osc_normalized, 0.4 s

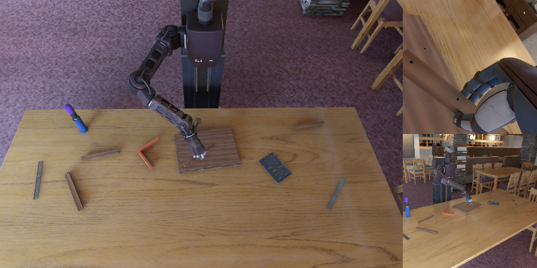R 552 -31 72, 0 0 -100, 81 59 0, 17, tips 13 23 104, 20 52 106, 6 53 105, -8 35 51, -18 34 46. Base. Camera 1117 -53 1180, -52 3 -85, 2 100 2

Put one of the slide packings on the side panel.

[-0.082, -0.109, -0.006, -0.001, -0.002, 0.429, 0.95, 0.000, 0.000, 0.000, 0.000, 0.000, 0.000, 0.000, 0.000, 0.000, 0.000, 0.000, 0.000, 0.000, 0.000, 0.000, 0.000, 0.000, 0.000]
